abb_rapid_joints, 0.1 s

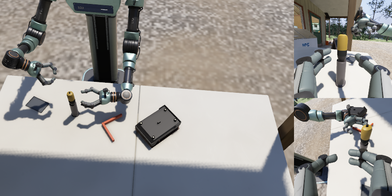R joints 27 19 87 78 -108 33, 521 -165 983, -7 82 -57, 97 -7 -22, 24, tips 0 -21 129, 12 20 130, -12 20 131. L joints 31 -1 44 97 -81 -16, 598 -6 915, 17 -98 9, -99 -17 1, 59, tips 0 39 145, 12 -37 146, -12 -37 146. Torso joints 718. Base. Camera 1479 285 2164, -59 4 -81, -3 100 7
T_ROB_R: MoveAbsJ [27.1,19.1,87.4,78.4,-108.1,33.5], vmax, fine, tool0;
T_ROB_R: g_MoveTo 23.6;
T_ROB_R: Set_thumb [0.0,-20.9,129.4];
T_ROB_R: Set_index [11.5,19.6,130.4];
T_ROB_R: Set_middle [-11.5,20.0,130.6];
T_ROB_L: MoveAbsJ [30.5,-1.3,44.3,97.0,-80.9,-16.1], vmax, fine, tool0;
T_ROB_L: g_MoveTo 59.1;
T_ROB_L: Set_thumb [0.0,38.8,145.3];
T_ROB_L: Set_index [11.5,-37.3,146.3];
T_ROB_L: Set_middle [-11.5,-37.4,146.4];
Set_torso [717.8];
Set_base [0.0,0.0,0.0];

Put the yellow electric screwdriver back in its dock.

Stop;
